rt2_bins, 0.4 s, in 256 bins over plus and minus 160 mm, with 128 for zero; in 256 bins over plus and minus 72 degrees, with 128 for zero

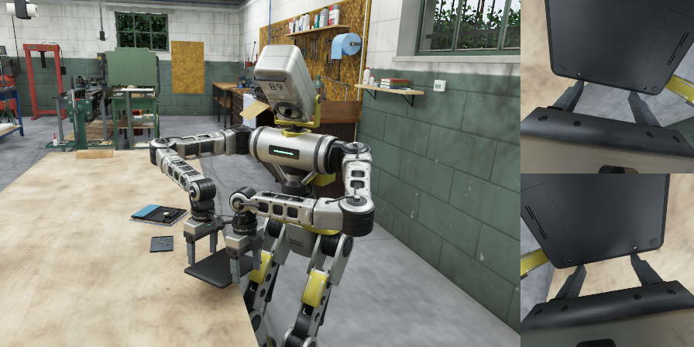R 403 -85 830, -1 -4 -100, 100 1 -1, 80. L 401 83 833, -1 7 -100, -100 -1 0, 80. Base. Camera 1164 683 1395, -77 -57 -28, -60 80 2

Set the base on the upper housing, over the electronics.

0 128 129 127 128 128 128 70 127 129 128 128 128 128 70 128 128 128
